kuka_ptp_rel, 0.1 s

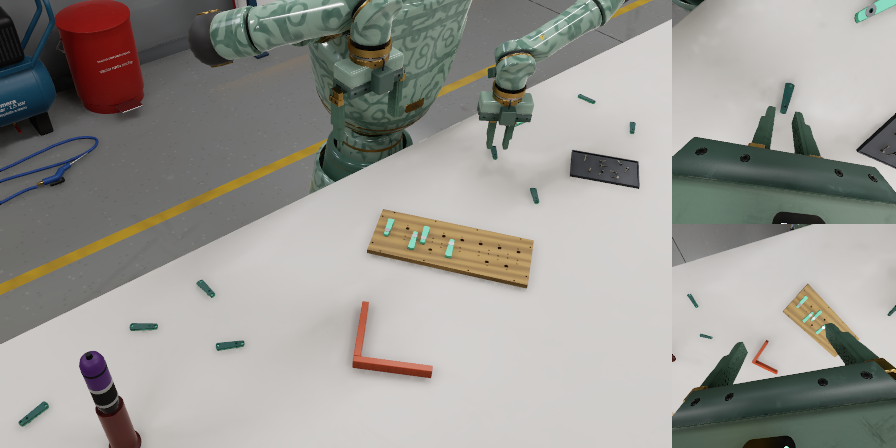R joints 147 74 -107 112 164 -139 93, 423 -381 1051, 0 0 -100, 0 100 0, 110. L joints 111 18 -112 118 110 -83 83, 394 39 803, -1 0 -100, 65 76 0, 25. Torso joints 209. Base. Camera 1151 -1011 1704, -58 45 -68, 61 79 1

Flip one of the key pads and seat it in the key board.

L: PTP_REL {A1 -0.78, A2 -0.02, A3 -0.37, A4 -0.13, A5 -1.29, A6 0.39, A7 0.12}
L: GRIP(21.8)
